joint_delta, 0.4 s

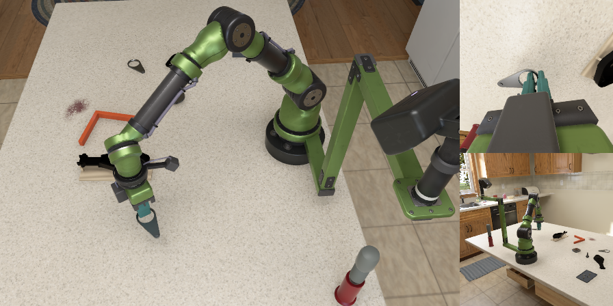R joints -20 37 16 86 -30 69 -7, 414 251 89, 0 0 -100, 45 -89 0, 9. Camera 249 765 891, -5 -64 -77, -100 8 0

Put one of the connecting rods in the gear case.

R512466435531554488707491
